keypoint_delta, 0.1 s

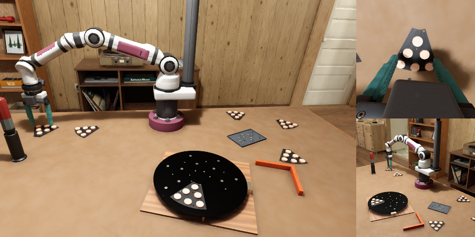R -565 480 850, 0 100 0, -100 0 -2, 66. Camera 520, 2 46 89, 100 -4 0

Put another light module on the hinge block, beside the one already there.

R500503500499500500499499500
